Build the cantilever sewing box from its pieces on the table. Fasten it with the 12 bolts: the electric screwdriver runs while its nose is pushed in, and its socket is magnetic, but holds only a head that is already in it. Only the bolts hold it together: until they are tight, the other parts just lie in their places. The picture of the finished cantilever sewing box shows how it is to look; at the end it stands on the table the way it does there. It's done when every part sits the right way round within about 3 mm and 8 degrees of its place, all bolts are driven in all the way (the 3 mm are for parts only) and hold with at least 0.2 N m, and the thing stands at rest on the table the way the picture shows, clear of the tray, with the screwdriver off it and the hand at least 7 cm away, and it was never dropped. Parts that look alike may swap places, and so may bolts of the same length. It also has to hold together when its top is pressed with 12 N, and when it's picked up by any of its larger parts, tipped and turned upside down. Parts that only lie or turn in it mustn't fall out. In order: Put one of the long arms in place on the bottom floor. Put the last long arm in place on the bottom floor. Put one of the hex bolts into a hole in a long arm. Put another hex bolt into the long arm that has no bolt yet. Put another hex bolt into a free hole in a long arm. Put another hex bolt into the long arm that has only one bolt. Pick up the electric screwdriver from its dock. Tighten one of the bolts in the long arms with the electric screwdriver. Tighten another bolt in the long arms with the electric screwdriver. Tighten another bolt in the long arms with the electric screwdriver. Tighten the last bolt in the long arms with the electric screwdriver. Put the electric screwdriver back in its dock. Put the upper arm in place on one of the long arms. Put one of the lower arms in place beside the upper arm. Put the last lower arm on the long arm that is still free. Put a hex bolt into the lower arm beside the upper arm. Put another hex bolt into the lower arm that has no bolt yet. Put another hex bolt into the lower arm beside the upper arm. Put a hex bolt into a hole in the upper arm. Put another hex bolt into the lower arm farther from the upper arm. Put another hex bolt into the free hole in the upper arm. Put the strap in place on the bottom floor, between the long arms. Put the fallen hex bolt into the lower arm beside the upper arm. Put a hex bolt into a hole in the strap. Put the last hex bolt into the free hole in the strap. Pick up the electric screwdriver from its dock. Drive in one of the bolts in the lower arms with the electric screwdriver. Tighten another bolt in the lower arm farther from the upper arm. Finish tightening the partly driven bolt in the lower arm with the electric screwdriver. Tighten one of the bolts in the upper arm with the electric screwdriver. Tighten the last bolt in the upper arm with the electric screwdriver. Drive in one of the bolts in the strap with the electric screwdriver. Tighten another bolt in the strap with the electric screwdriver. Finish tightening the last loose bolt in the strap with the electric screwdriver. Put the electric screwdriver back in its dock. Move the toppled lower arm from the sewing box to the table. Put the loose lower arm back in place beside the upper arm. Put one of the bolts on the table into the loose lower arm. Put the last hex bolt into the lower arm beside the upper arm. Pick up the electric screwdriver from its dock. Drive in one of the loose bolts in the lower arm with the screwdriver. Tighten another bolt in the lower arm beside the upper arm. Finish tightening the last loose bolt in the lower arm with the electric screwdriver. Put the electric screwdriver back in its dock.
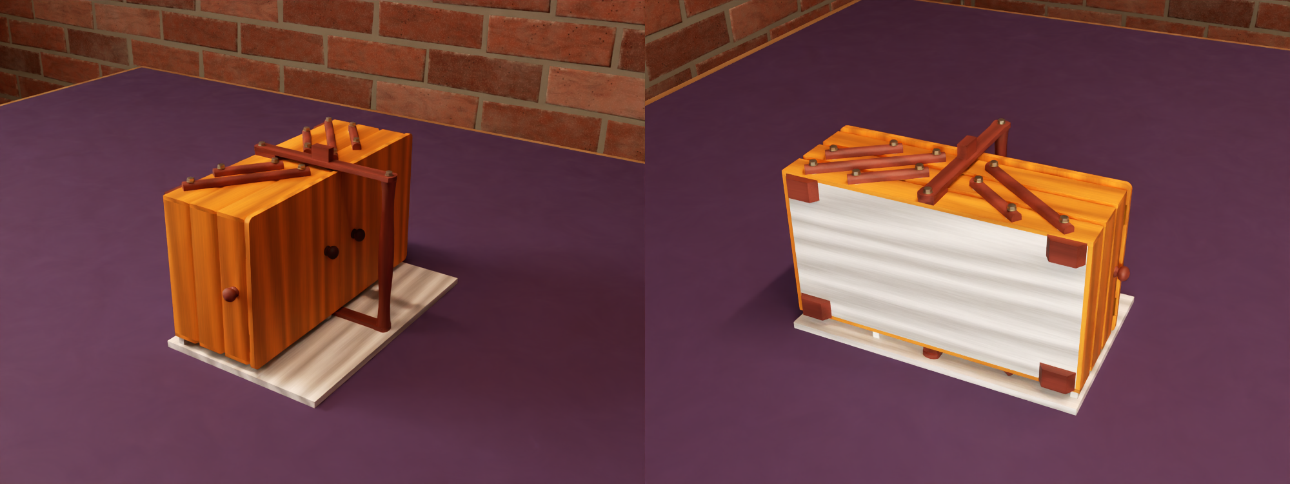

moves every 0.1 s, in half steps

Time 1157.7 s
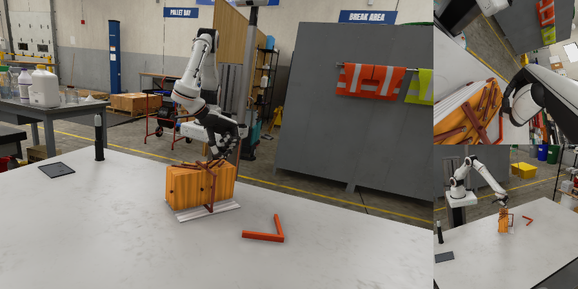C517 R516579474536588469565500576000t524555654i527576656m509562601r486558589l470556581e485468554

R500506525
R500508523
R499508518
R499508512
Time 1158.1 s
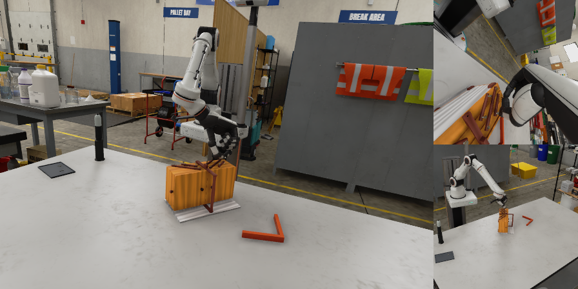C517 R517581479536588469565501576000t524555654i527576656m509562601r486558589l470556581e485466556

R500506508
R500504506
hold
hold
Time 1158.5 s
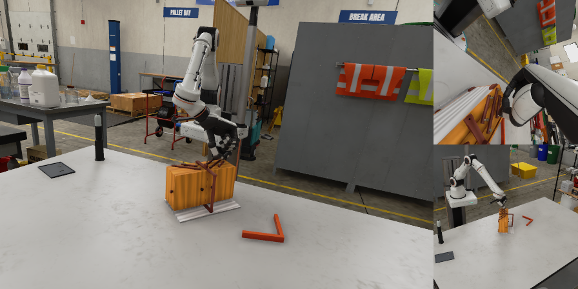C517 R517582479536588469565500576000t524555654i527576656m509562601r486558589l470556581e485466556

R499498502
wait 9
R499500502
hold
R501502502
hold
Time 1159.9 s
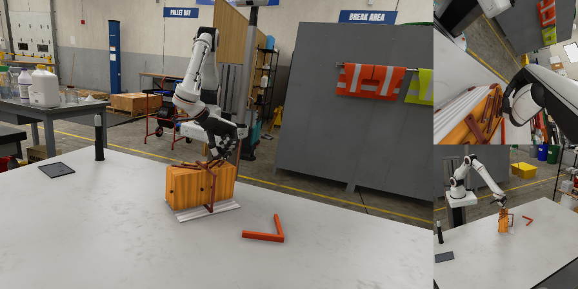C517 R517583479536588469565500576000t524555654i527576656m509562601r486558589l470556581e485467556

hold
hold
R501498502499500498500
R501500502497500497500
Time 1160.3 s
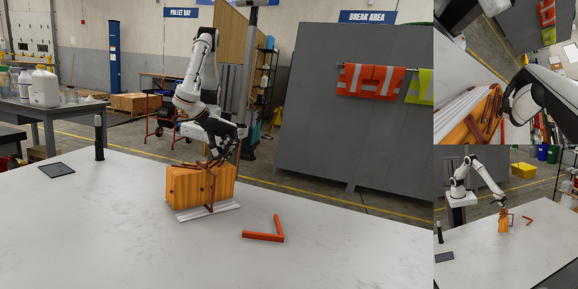C517 R517583479537588469565500576000t524555654i527576656m509562601r486558589l470556581e485467556

R497500503495500495500
R495498503492500490500
R495496505489502487500
R497498505486500484500
